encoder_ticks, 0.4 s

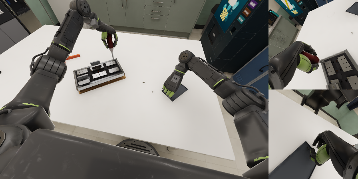R joints 66 22 -72 61 102 -107 -117, 456 -131 22, -5 2 -100, -92 38 5, 2, tips 18 34 106, 19 59 108, 6 43 75, -10 40 66, -21 39 60. L joints 70 34 -36 61 71 -85 -32, 632 275 187, -2 2 -100, -70 71 3, 26, tips 14 -23 124, 24 -63 125, 6 -65 125, -10 -43 56, -22 -41 51. Torso joints 357. Base. Head 12 56. Camera 94 16 554, 55 11 -83, 21 -98 0
2802,2297,1228,2740,3208,832,716,2,18,34,106,19,59,108,6,43,75,-10,40,66,-21,39,60,2840,2430,1640,2738,2852,1080,1680,26,14,-23,124,24,-63,125,6,-65,125,-10,-43,56,-22,-41,51,357,0,0,2048,2183,2681

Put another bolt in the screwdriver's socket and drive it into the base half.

2802,2298,1228,2741,3209,832,717,1,18,34,106,19,59,108,6,43,74,-10,40,66,-21,39,60,2837,2427,1644,2736,2845,1080,1678,11,14,-38,120,22,-56,122,6,-58,122,-10,-43,56,-21,-41,51,357,0,0,2048,2183,2681
